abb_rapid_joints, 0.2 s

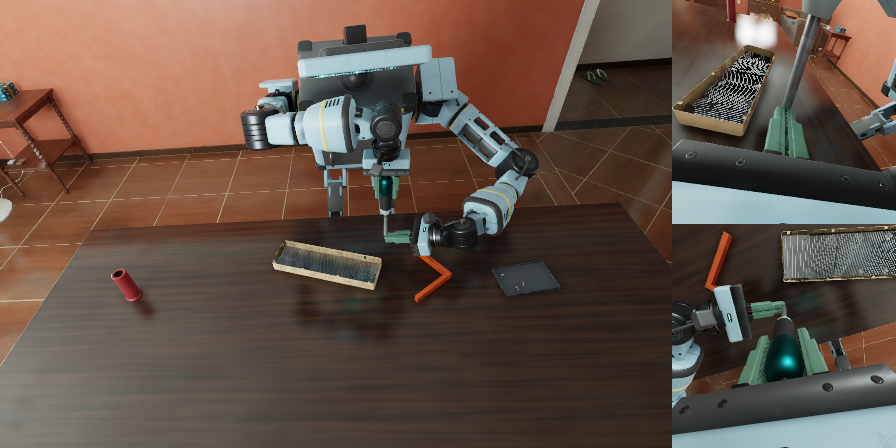R joints 142 3 -88 84 -71 95 89, 463 58 238, 0 0 -100, -12 -99 0, 34. L joints 87 45 -70 96 -41 59 -85, 465 70 71, -26 -93 -27, -96 27 0, 1. Torso joints 326. Base. Camera 1240 -22 887, -72 -5 -69, 0 100 -8
T_ROB_R: MoveAbsJ [142.0,3.3,-88.1,84.4,-71.2,94.7,89.4], vmax, fine, tool0;
T_ROB_R: g_MoveTo 34.0;
T_ROB_L: MoveAbsJ [86.8,45.1,-69.6,95.8,-40.8,59.0,-84.6], vmax, fine, tool0;
T_ROB_L: g_MoveTo 1.2;
Set_torso [326.0];
Set_base [0.0,0.0,0.0];

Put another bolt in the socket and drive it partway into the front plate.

T_ROB_R: MoveAbsJ [143.3,3.5,-89.6,84.5,-69.8,93.6,107.0], vmax, fine, tool0;
T_ROB_R: g_MoveTo 19.7;
T_ROB_L: MoveAbsJ [86.8,45.1,-69.6,95.8,-40.8,58.9,-84.6], vmax, fine, tool0;
T_ROB_L: g_MoveTo 0.0;
